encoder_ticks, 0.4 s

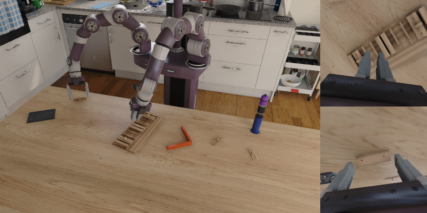R joints 53 43 50 59 48 44 -138, 396 -443 32, 37 37 -85, -70 71 1, 94. L joints -8 30 43 74 39 36 21, 478 42 114, 1 -38 -93, -72 64 -27, 18. Torso joints 714. Base. Camera 1260 636 876, -71 -40 -58, -50 87 0
2651,2540,2621,2717,2596,2551,479,94,1952,2388,2535,2889,2497,2459,2291,18,714,0,0,2048

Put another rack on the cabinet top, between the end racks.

2607,2487,2557,2813,2506,2486,849,94,2041,2278,2611,3011,2744,2552,2320,18,714,0,0,2048
